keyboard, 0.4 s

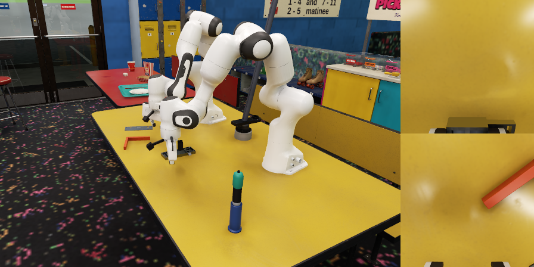R -232 633 1625, 0 100 -1, -84 0 54, 44. L -122 643 1244, 0 100 -1, -16 1 99, 36. Camera 711, 0 39 92, 100 -1 0

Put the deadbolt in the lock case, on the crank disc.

R> a58 f1 w63 e21 L> a10 r2 w84 q12 x10
